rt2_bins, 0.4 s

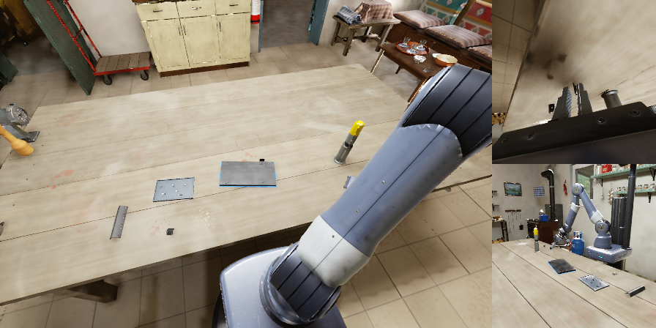R 315 -380 24, 47 -40 -79, 65 76 0, 13. Base. Camera 14 133 690, 60 -16 -78, -25 -97 0

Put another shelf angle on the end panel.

0 131 126 124 128 128 128 225 128 128 128
